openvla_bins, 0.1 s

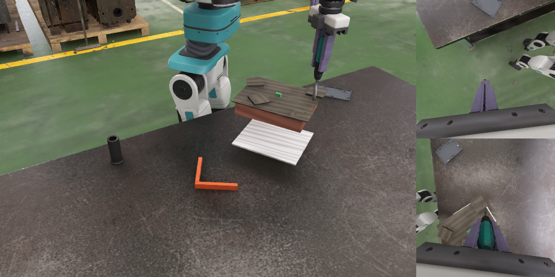R 345 -228 1134, 0 80 60, 34 56 -75, 27. L 508 -631 1768, 0 80 60, -96 17 -22, 2. Base. Camera 802, 0 -81 -59

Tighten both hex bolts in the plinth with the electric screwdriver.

128 128 128 128 128 128 0 128 128 128 128 128 128 0 128 128 128
